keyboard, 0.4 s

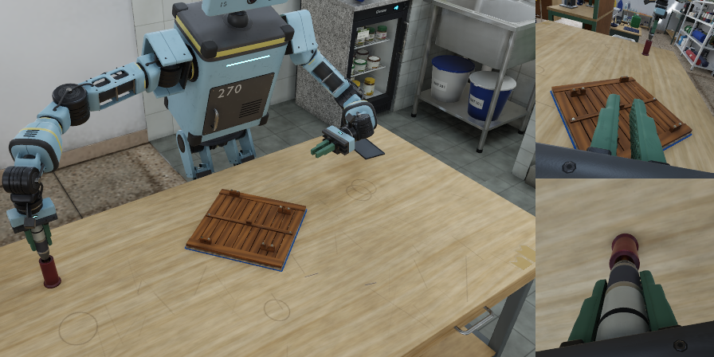R -595 993 1096, 2 100 -1, -82 1 -57, 31. L 184 926 1487, -79 16 -59, -60 0 80, 12. Base. Camera 1143, 1 57 82, 100 -3 0

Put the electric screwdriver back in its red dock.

R> f3 x30
